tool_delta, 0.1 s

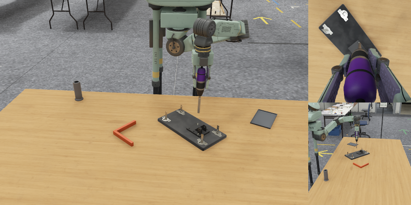R 199 553 1136, 1 100 1, 100 -1 0, 36. Base. Camera 788, 0 50 87, 100 1 0

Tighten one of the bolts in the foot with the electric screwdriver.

R487501521500499500485
